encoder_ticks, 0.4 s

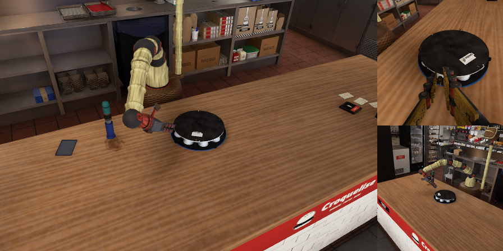R joints 29 50 12 53 31 108 38, 638 -172 106, -31 73 -61, 93 38 -2, 14. Torso joints 30. Base. Camera 1682 -622 988, -70 37 -61, 45 89 3
2373,2615,2187,2645,2404,3275,2476,14,30,0,0,2048

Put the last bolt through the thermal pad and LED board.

2357,2626,2205,2679,2607,3223,2581,0,30,0,0,2048
